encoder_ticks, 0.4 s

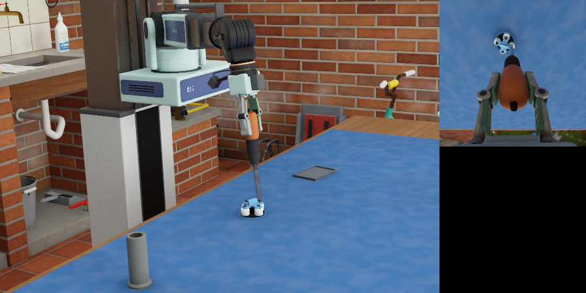R joints 38 93 65 64 4 -86 -38, 549 -365 972, 14 -2 -99, 0 100 -2, 37. Torso joints 677. Base. Camera 1467 -1854 1379, -55 80 -25, 83 55 -4
2477,3105,65,64,2094,1074,1615,37,677,0,0,2048

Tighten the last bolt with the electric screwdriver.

2458,3107,92,91,2065,990,1636,20,677,0,0,2048
